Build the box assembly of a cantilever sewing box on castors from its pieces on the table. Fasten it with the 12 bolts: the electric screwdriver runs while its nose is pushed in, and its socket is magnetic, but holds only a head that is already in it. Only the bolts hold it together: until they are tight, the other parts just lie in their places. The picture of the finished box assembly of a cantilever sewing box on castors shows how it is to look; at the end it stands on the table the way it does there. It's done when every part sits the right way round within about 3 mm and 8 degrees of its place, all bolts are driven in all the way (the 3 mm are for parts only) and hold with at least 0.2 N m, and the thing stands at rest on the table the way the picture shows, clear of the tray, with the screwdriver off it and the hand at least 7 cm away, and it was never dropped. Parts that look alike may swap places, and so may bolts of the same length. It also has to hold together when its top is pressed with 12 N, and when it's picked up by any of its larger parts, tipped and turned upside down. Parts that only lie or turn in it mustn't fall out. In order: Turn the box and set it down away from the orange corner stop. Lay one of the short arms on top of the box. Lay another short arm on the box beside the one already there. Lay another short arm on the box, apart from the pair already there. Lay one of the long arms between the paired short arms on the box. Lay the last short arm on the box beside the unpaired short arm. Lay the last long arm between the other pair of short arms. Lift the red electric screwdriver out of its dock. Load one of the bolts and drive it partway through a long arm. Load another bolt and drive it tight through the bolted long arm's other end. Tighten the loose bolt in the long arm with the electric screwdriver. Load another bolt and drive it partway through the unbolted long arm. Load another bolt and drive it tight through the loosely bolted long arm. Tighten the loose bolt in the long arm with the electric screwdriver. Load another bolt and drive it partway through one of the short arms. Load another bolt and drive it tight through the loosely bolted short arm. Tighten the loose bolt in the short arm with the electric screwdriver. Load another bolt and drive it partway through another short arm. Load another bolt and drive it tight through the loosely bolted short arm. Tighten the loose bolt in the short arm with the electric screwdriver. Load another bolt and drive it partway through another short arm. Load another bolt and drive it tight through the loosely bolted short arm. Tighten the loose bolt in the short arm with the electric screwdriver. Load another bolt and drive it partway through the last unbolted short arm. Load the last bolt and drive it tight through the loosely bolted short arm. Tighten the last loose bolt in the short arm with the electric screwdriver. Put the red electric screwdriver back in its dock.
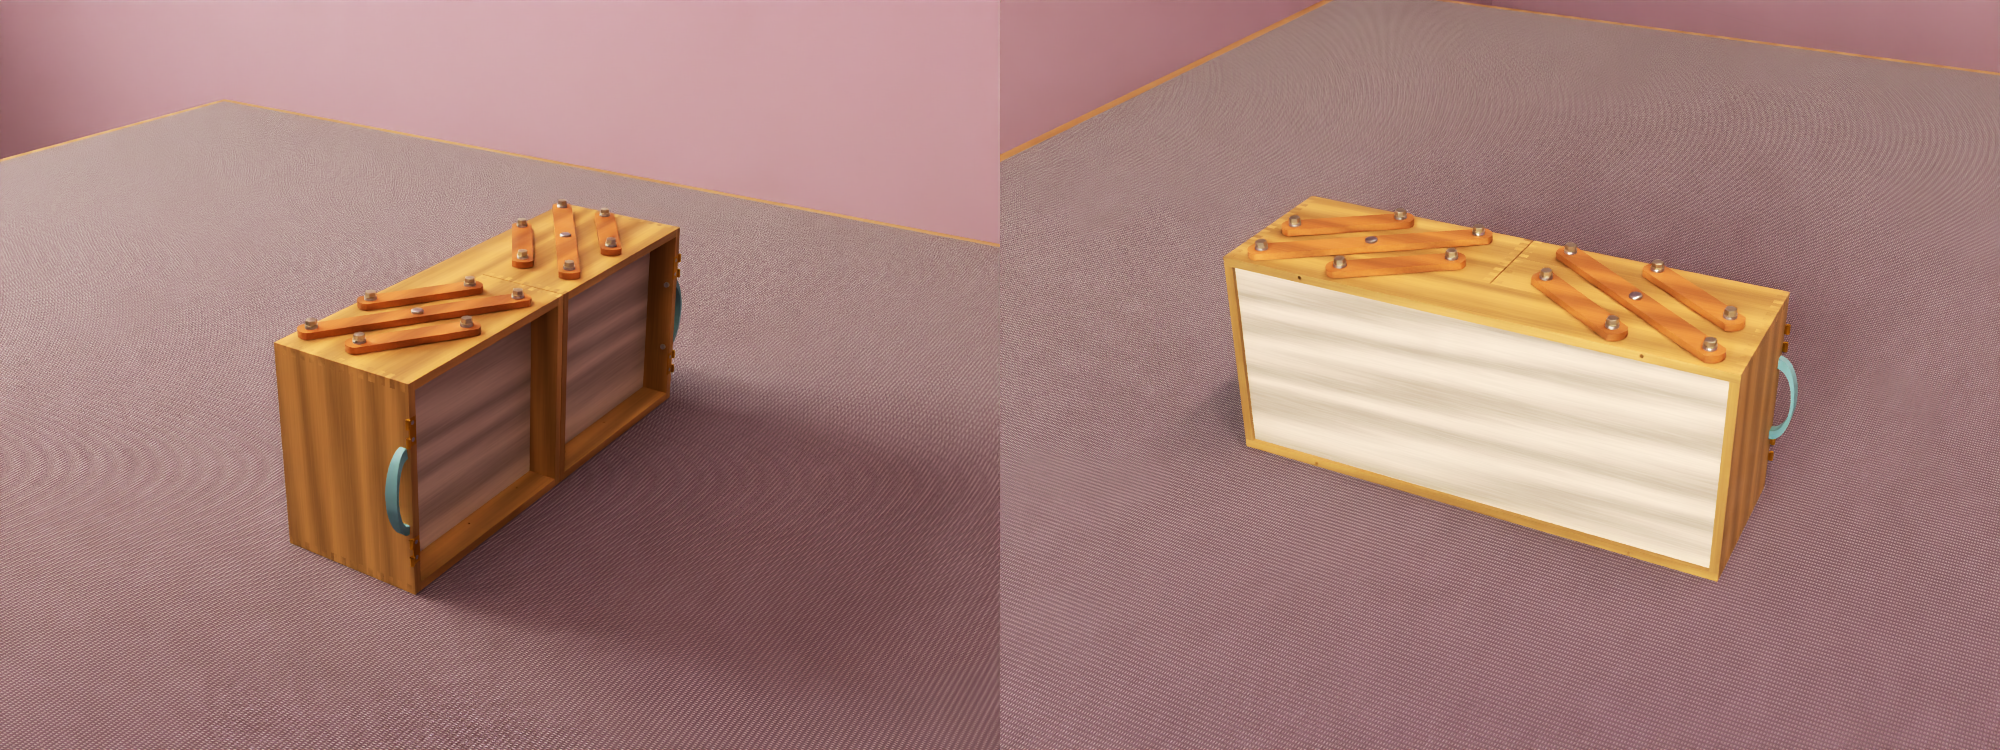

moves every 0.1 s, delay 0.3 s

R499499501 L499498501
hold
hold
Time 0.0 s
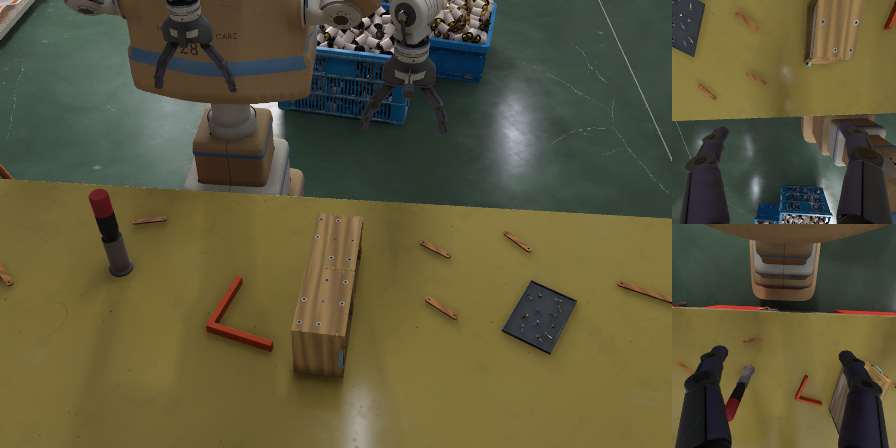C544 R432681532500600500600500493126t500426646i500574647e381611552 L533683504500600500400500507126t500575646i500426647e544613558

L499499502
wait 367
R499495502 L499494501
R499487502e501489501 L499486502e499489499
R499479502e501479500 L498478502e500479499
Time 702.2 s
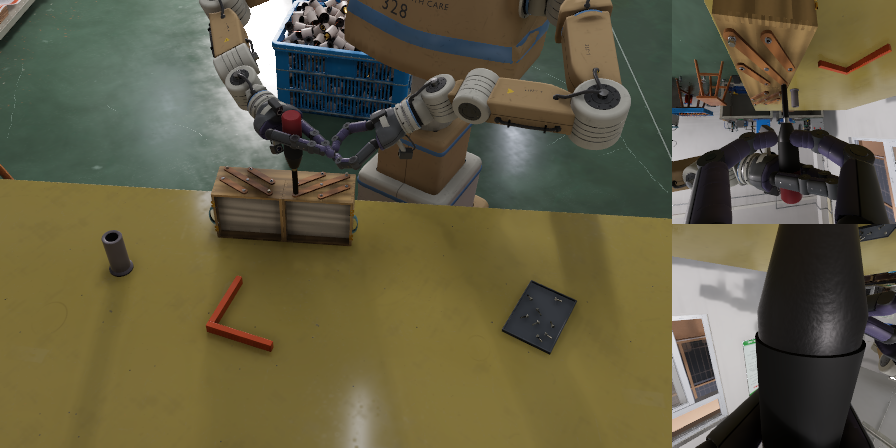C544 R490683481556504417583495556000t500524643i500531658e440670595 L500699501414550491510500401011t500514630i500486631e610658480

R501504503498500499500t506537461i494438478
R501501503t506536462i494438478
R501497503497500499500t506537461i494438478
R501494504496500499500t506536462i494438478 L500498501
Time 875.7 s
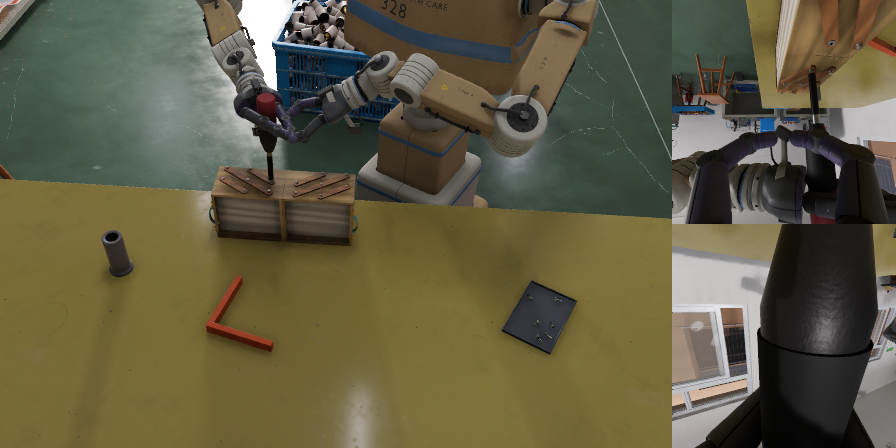C544 R473680489533501405595500533000t500524642i500531658e434672609 L475699519414550491510500401011t500514630i500486631e583676494

R501503501t509534466i491438478
R502503501498500499500t509534466i491438478
R502503501t509534464i491438478
R501504500t509534464i491438478
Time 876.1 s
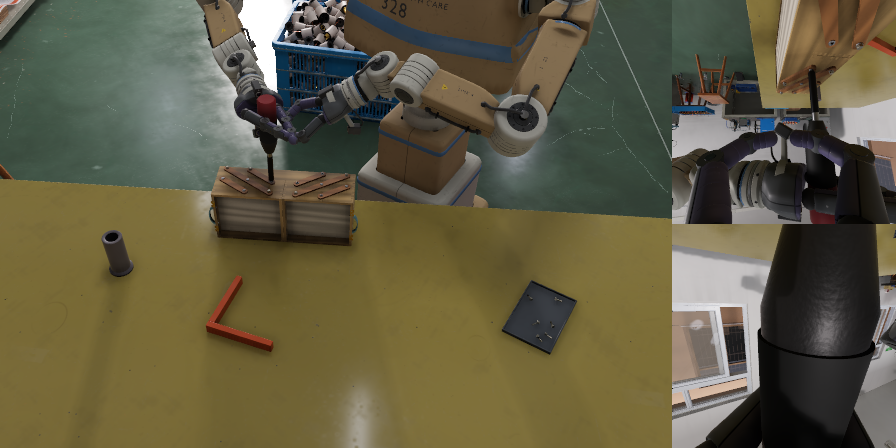C544 R473681489533500405595501533000t500524642i500531658e434672609 L475699519414550491510500401011t500514630i500486631e583676495

R501505500498500500500t509534466i491438478
Rt509533466i491438478
R502505501t509533466i491438478
R502505501498500499500t509534464i491438478
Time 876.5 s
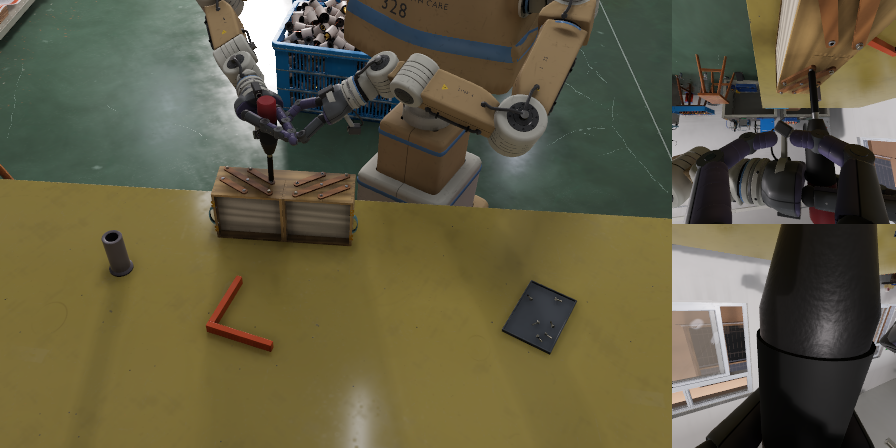C544 R473682489533499406595501533000t500524642i500531658e435672609 L475699519414550491510500401011t500514630i500486631e583676495

Rt509534466i491438478
R501505501t509534466i491438478
Rt509533466i491438478
Rt509534464i491438478
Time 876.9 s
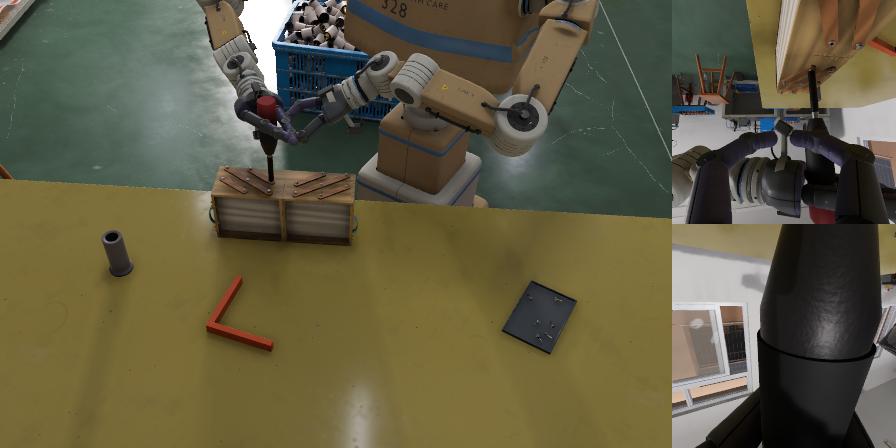C544 R474682490533499405595501533000t500524642i500531658e435672609 L475699519414550491510500401011t500514630i500486631e583676495

Rt509534466i491438478
R502505501t509534466i491438478
Rt509534464i491438478
R502505500t509534464i491438478
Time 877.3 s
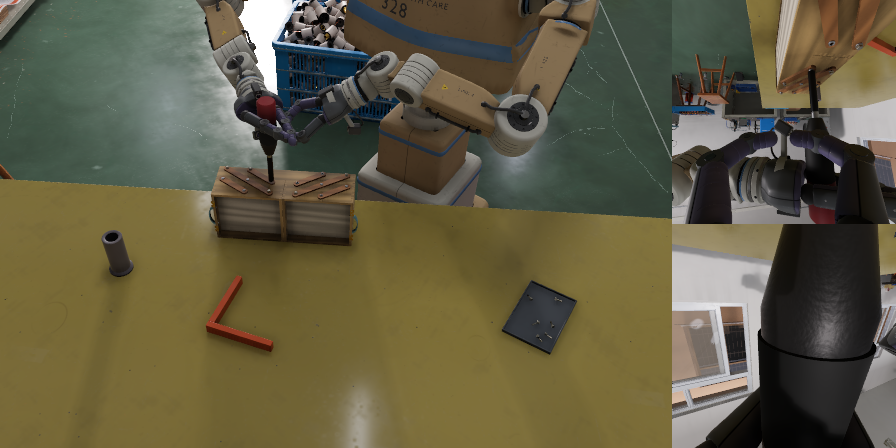C544 R473682490533499405595501533000t500524642i500531658e435672609 L475699519414550491510500401011t500514630i500486631e583676495

R502505500t509534466i491438478
Rt509534466i491438478
Rt509534466i491438478
Rt509534466i491438478
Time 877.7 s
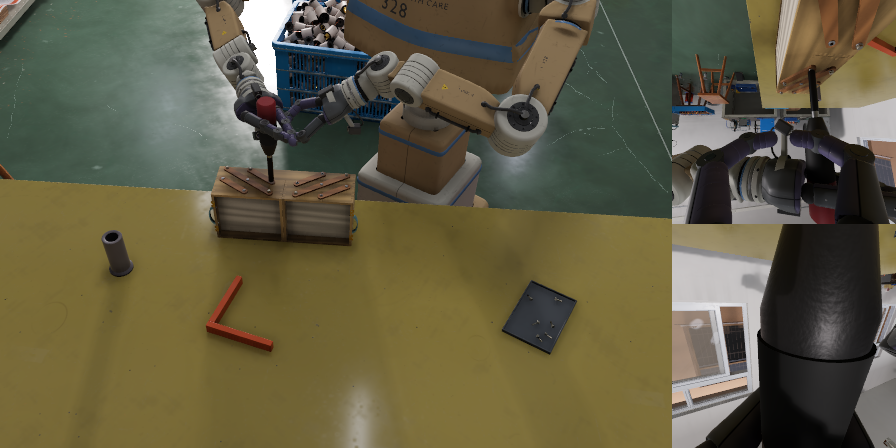C544 R473682489533499406594501533000t500524642i500531658e435673609 L475699519414550491510500401011t500514630i500486631e583676495

Rt509534464i491438478
Rt509534466i491438478
Rt509535464i491438478
Rt509534466i491438478
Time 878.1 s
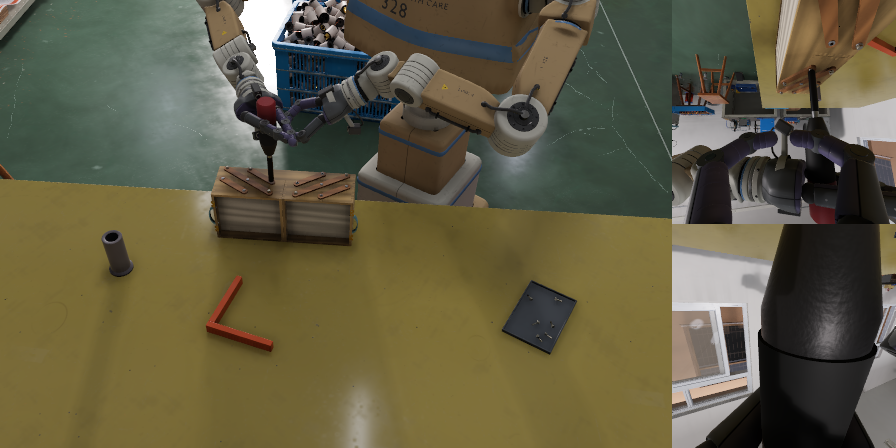C544 R473682489533499405595501533000t500524643i500531658e435673609 L475699519414550491510500401011t500514630i500486631e583676495

R502504501t509534464i491438478
R502502501499500500500t509534466i491438478
R502499501t509534464i491438478
R502496501500500500500t509534466i491438478
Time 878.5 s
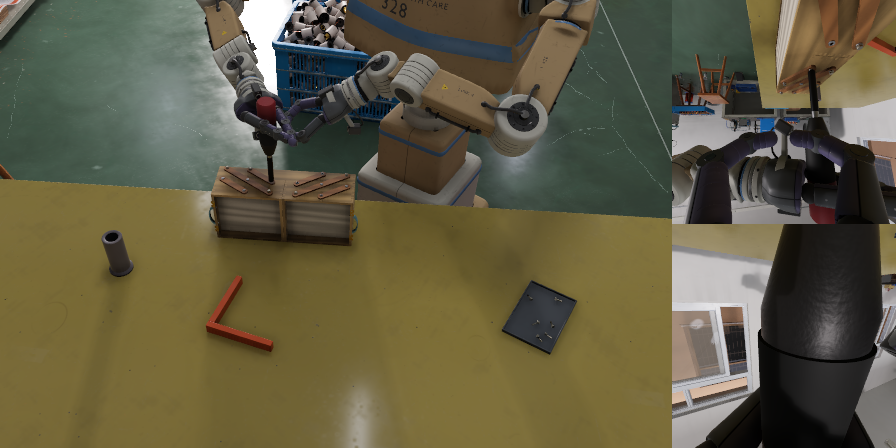C544 R473682489533499405595501533000t500524643i500531658e435673609 L475699519414550491510500401011t500514630i500486631e583676495

R502496501t509534464i491438478
R502497500t509534466i491438478
R502498500499500500500t509534464i491438478
Rt509534466i491438478
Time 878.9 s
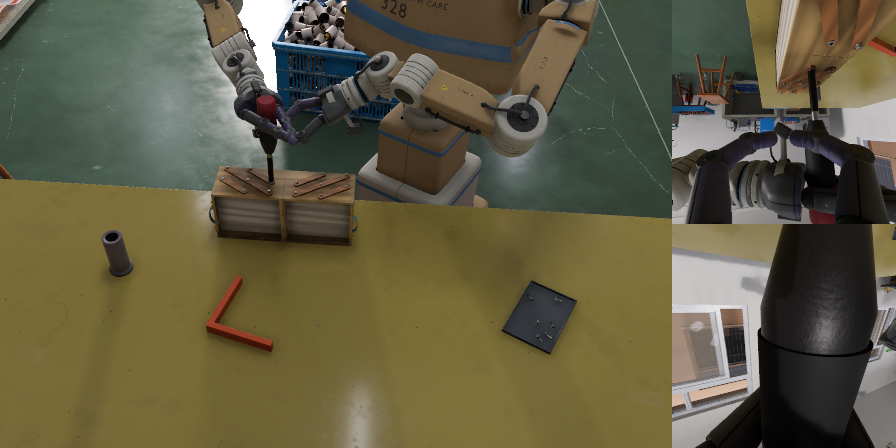C544 R473681489533501405595500533000t500524643i500531658e434671609 L475699519414550491510500401011t500514630i500486631e583676495

Rt509534464i491438478
Rt509534466i491438478
Rt509534464i491438478
Rt509534466i491438478
